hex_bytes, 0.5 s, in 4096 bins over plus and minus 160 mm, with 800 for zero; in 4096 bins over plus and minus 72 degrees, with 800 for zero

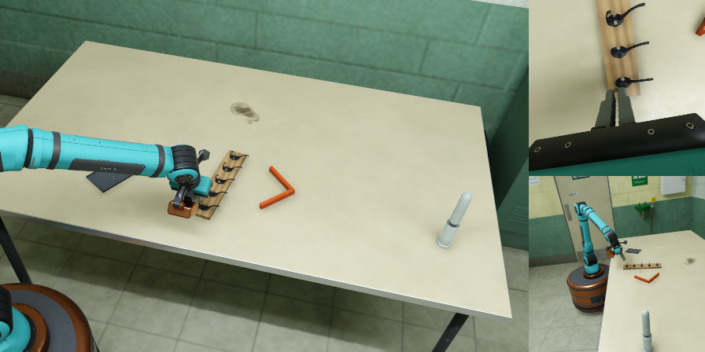R -141 1123 1026, 11 93 34, 96 -2 -27, 6. Base. Camera 1199, 4 71 71, 100 -5 0

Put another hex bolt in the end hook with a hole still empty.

79382C9217FD7FA823EF4800800800
